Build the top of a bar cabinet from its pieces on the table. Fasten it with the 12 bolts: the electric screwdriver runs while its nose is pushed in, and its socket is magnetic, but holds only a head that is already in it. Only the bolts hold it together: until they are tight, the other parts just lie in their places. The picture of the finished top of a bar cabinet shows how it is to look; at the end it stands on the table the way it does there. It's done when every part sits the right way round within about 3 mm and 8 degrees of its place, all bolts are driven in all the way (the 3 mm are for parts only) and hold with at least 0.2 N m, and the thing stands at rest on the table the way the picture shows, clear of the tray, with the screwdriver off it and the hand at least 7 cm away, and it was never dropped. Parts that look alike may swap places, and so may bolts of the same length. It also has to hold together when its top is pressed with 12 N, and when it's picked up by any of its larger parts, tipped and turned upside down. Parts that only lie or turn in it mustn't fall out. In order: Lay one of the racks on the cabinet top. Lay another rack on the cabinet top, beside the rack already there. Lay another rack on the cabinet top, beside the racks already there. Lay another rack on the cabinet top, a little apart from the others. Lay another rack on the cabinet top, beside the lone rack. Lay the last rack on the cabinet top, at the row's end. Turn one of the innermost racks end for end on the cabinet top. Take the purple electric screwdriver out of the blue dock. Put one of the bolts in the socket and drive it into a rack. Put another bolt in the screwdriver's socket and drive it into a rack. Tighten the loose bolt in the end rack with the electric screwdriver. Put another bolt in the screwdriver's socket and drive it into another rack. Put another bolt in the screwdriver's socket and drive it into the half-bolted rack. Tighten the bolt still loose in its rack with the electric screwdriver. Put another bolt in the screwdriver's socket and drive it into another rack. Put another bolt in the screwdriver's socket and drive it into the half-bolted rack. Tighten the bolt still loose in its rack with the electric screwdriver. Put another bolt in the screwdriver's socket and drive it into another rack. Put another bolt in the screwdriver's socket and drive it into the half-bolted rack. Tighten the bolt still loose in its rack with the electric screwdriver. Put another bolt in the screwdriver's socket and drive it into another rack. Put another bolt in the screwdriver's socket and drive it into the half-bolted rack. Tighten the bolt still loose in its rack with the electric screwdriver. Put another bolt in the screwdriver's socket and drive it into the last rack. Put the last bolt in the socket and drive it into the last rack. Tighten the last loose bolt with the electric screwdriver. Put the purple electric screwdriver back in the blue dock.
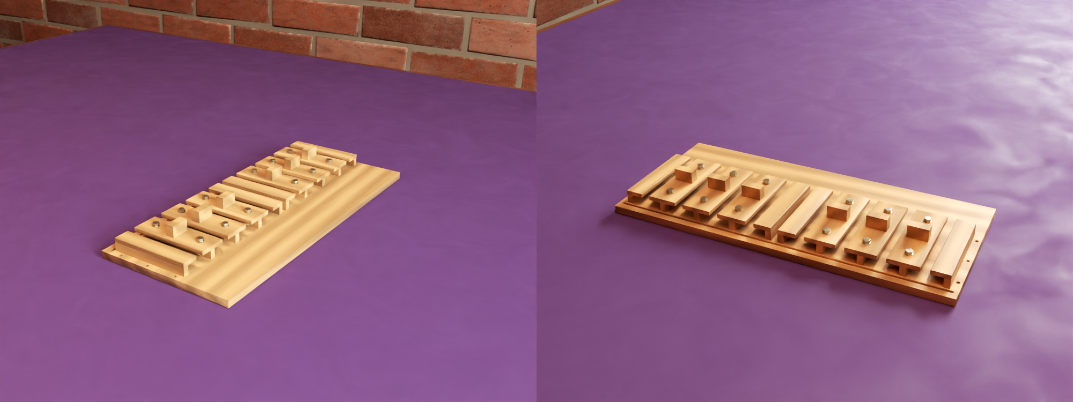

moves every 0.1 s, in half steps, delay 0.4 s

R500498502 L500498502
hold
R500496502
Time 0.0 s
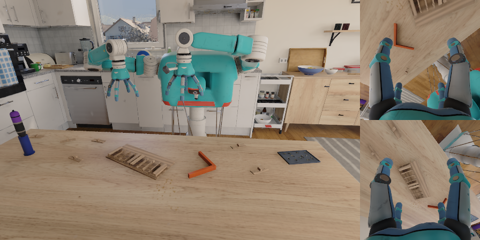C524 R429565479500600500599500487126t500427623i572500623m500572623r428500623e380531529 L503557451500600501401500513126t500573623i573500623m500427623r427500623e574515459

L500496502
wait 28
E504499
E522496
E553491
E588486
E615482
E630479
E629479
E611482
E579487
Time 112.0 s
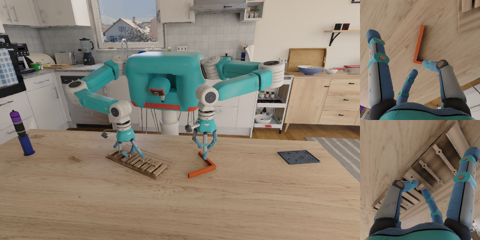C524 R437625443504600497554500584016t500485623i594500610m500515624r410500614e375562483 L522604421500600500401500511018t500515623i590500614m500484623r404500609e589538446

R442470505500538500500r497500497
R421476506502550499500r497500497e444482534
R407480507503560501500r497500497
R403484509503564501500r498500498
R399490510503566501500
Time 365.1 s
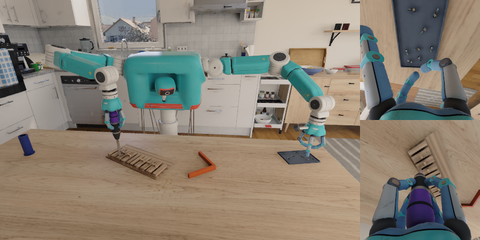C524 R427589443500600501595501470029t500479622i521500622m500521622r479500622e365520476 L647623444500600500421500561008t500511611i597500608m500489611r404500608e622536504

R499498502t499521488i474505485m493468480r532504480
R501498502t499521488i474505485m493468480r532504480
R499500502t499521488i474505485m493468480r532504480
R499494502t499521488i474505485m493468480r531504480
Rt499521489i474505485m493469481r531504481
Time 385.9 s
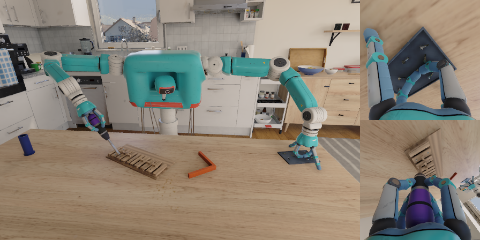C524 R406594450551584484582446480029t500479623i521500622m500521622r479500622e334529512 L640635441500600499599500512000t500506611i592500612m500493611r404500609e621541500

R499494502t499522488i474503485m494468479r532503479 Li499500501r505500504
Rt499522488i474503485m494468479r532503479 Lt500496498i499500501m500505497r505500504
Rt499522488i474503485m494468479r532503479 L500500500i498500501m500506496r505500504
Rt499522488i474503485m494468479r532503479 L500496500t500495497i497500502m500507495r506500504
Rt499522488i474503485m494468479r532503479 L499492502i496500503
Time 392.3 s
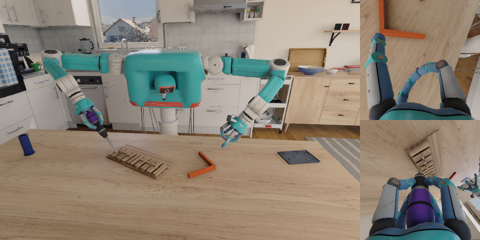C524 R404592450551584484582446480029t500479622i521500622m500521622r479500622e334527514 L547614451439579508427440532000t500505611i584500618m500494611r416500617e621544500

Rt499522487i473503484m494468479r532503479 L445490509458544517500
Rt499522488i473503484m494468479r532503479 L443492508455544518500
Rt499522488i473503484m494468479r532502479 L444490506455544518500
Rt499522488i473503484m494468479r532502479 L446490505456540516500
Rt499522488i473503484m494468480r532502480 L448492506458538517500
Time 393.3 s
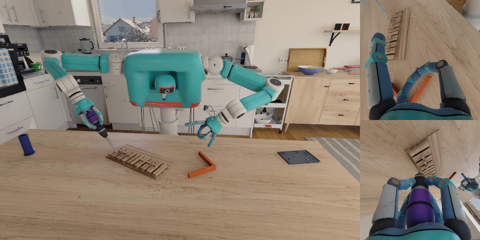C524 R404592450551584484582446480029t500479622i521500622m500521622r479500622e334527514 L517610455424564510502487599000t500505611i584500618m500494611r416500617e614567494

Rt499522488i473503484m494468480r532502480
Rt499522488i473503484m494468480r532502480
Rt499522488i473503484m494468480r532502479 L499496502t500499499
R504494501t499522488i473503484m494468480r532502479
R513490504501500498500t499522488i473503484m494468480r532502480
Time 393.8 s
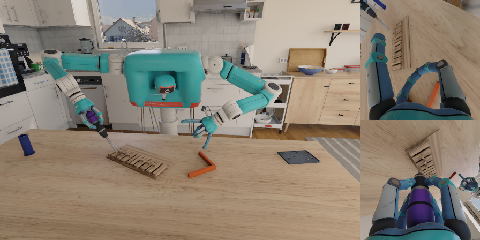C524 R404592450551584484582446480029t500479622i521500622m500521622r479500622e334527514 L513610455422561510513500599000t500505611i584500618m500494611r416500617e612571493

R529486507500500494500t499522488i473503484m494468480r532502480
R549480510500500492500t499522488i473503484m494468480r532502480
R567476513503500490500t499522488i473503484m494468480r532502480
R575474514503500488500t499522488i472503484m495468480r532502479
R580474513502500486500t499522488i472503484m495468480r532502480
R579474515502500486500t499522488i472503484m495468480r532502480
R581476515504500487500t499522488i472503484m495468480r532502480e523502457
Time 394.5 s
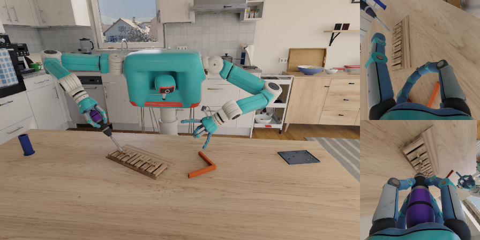C524 R411590451554582484580443480029t500479622i521500622m500521622r479500622e335528512 L513610455422561510513500599000t500505610i584500618m500494610r416500617e612571493

R581476515503500488500t499522488i472503484m495468480r532502480 Le504494495
R580474513501500488500t499522488i472503484m495468480r532502480
R579472515502500486500t499522488i472503484m495468480r532502480
R578476517504500487500t499522488i472502484m495468480r532502480
R581476515503500488500t499522488i472502484m495468480r532502480
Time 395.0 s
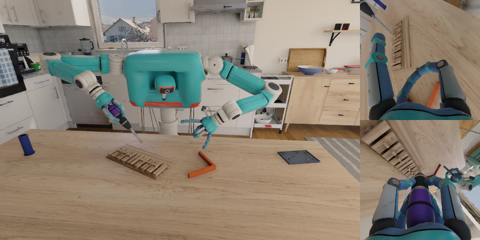C524 R432584455563576486573435478029t500479622i521500622m500521622r479500622e339529501 L513610455422561510513500599000t500505610i584500618m500494610r416500617e612571493

R581478514503500488500t499522488i472502484m495468480r532502480
R576480512503500488500t499522488i472502484m495468480r532502480
R569484508500500492500t499522488i472502484m495468480r532502480
R560492501500500494500t499522488i472502484m495468480r532502480
R553498497t499522488i472502484m495468480r532502480
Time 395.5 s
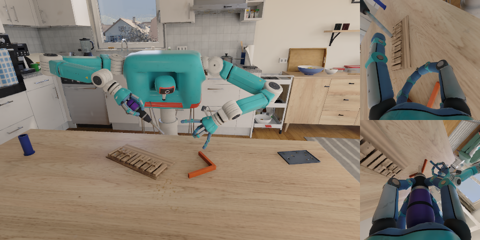C524 R454579458571569489565428476029t500479622i521500622m500521622r479500622e348530488 L513610455422561510513500599000t500505610i584500618m500494610r416500617e613570493

R545502497t499522488i472502484m495468480r532502480
R540504497t499522488i472502484m495468480r532502480
R534506498t499522488i472502484m495468480r532502480e533506479
R523506499t499522488i472502484m495468480r532502480
R515504500t499522488i472502483m495468480r532502479
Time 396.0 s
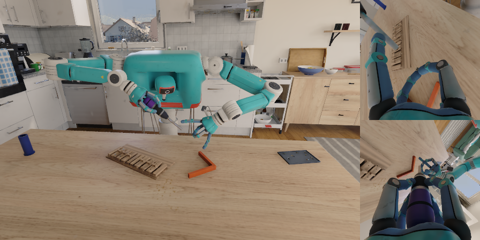C524 R472577459576564490561425475029t500479622i521500622m500521622r479500622e361533476 L513610455422561510513500599000t500505610i584500618m500494610r416500617e613570493

R508502500t499522488i472502483m495468480r532502479
R504498501t499522488i472502484m495468480r532502480
Rt499522488i472502484m495468480r532502480
R499496502t499522488i472502484m495468480r532502480
Rt499522488i472502483m495468480r532502479
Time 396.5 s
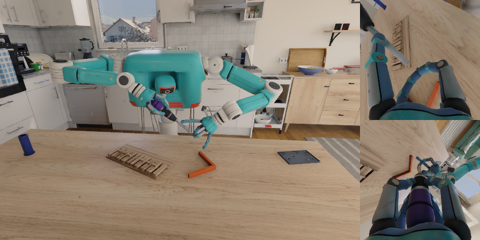C524 R480580458576564490561424475029t500479622i521500622m500521622r479500622e368535471 L513610455422561510513500599000t500505610i584500618m500494610r416500617e613570493

Rt499522488i472502483m495468480r532502479
Rt499522488i472502483m495468480r532502479
Rt499522488i472502484m495468480r532502480
Rt499522488i472502484m495468480r532502480
Rt499522488i472502483m495468480r532502479
Rt499522488i472502483m495468480r532502479
Rt499522488i472502483m495468480r532502479
Rt499522488i472502483m495468480r532502479
Rt499522488i472502483m495468480r532502480
Rt499522488i472502483m495468480r532502480
Rt499522488i472502483m495468480r532502479
R501496502t499522488i472502483m495468480r532502479
R503496505t499522488i472502483m495468480r532502479
R505500506t499522488i472502483m495468480r532502480
R507502506t499522488i472502483m495468480r532502480
R507504506t499522488i472502483m495468480r532502480
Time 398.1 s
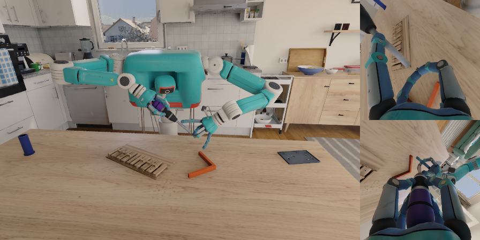C524 R481580458576564490560424475029t500479622i521500622m500521622r479500622e369536471 L513610455422561510513500599000t500505610i584500618m500494610r416500617e613570493

R507502506t499522488i472502483m495468480r532502479 L502494501m500504497
R505500506t499522488i472502483m495468480r532502479
R505500504t499522488i472502483m495468480r532502479
R503498503496496501500t499522488i472502483m495468480r532502480
R501496502491492502500t499522488i472502483m495468480r532502480
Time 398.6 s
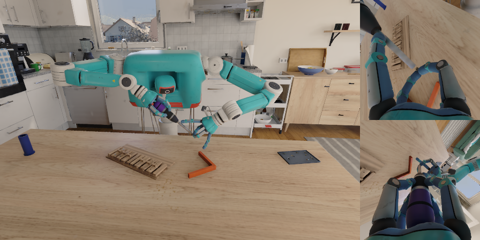C524 R482582459576564490561424475029t500479622i521500622m500521622r479500622e370537470 L513610455422561510513500599000t500505610i584500618m500494610r416500617e613570493

R499496502487490502500t499522488i472502483m495468480r532502480
R501496502485488502500t499522488i472502483m495469480r532502480
R502494501485486502500t499522488i472502483m495469480r532502480
R500494500485486502500t499522488i472502483m495469480r532502479 L499496502
R500496500485488502500t499522488i472502483m495469480r532502479
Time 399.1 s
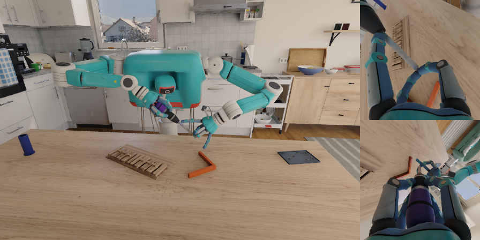C524 R483583459576564490562424480029t500479623i521500622m500521622r479500622e371538470 L513610455422561510513500599000t500505610i584500618m500494610r416500617e613569493

R498498501485488502500t499522488i472502483m495469480r532502479
R498498501485488502500t499522488i472502483m495469480r532502479
R498496501485488502500t499522488i472502483m495469480r532502479
R499494502496496501500t499522488i472502483m495469480r532502479
R501494502515512498500t499522488i472502483m495469480r532502479
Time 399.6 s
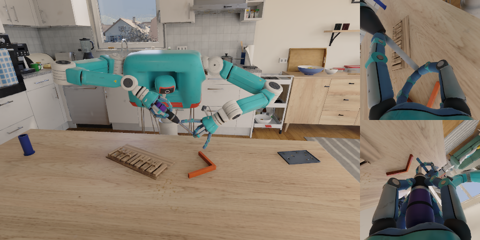C524 R483583459576564490565424499029t500479623i521500622m500521622r479500622e372536469 L513610455422561510513500599000t500505610i584500618m500494610r416500617e613569493

R501496502530526496500t499522488i472502483m495469480r532502479
R499496502539536495500t499522488i472502483m495469480r532502479 Lm500503498
R501494502544538492500t499522488i472502483m495469480r532502480
R501494502546540493500i472502482m495469480r532502479e499520502
R502494501545538495500t499522488i472502483m495469480r532502480
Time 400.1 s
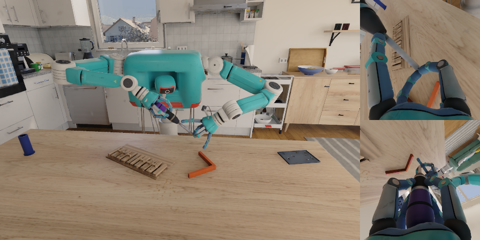C524 R483583459576565490565424498029t500479623i521500622m500521622r479500622e372536469 L513610455422561510513500599000t500506611i584500618m500494610r416500617e613569493

R502494501543536494500t499522488i472502483m495469480r532502480
Rt499522488i472502483m495469480r531502480
R501494502493494502500t499522488i472502483m495469480r531502480
R503492503469472507500t499522488i472502483m495469480r531502480 Lt500498499
R506492502456462508500t499522488i472502483m495469480r532502480
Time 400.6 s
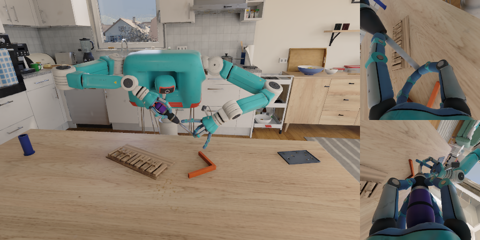C524 R483583459576565490551432447029t500479622i521500622m500521622r479500622e371541470 L513610455422561510513500599000t500506611i584500618m500494610r416500617e613569493

R504492501454460507500t499523488i472502483m495469480r532502480
R502492501453458509500t499522488i472502483m495469480r532502480
R504492501453458509500t499522488i472502483m495469480r532502480
R504492501453458509500t499523488i472502483m495469480r532502480
R501492502469470507500t499523488i472502483m495469480r532502480
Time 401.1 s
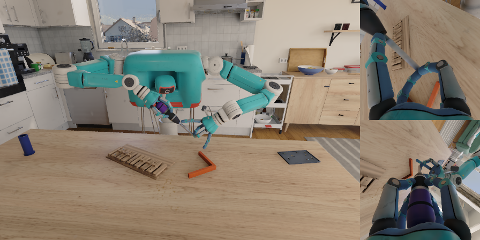C524 R484583459574566490560427467029t500479622i521500622m500521622r479500622e372540469 L513610455422561510513500599000t500505610i584500618m500495610r416500617e613569493

R499494502493494502500i472502482m495469480r532502479 L499498502
R499492502513514498500t499523487i472502482m495469480r532502479
R498490501526524495500t499523487i472502482m495469480r532502479e498504501
R495492503531528494500t499523487i472502482m495469480r532502479 L499496502i501500500
R491492503529526494500t499523487i472502482m495469480r532502479
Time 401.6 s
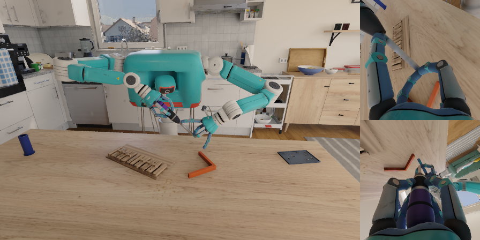C524 R485582459572568490569429514029t500479623i521500622m500521622r479500622e375532468 L513610455422561510513500599000t500505610i584500618m500495610r416500617e613569493

R484490504522520490500t499523487i472502482m495469480r532502479
R480492503515514490500t499523487i472502482m495469480r532502480 Li503500498
R482490499509508492500t499523487i472502482m495469480r531502480 Li504500497
R490488499i472502483m495469481r532502480
R496488499501502498500t499523487i472502482m495469480r532502479
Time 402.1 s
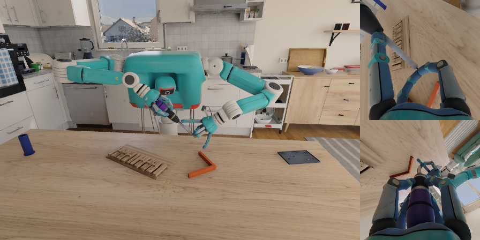C524 R483581459573567490565426483029t500479623i521500622m500521622r479500622e373534468 L513610455422561510513500599000t500505610i585500617m500495610r416500617e613570492

Rt499523487i472502482m495469480r532502479
Ri472502483m495469481r532502480
R499496502t499523487i472502483m495469480r532502480
Ri472502483m495469481r532502480
Rt499523487i472502482m495469480r532502479
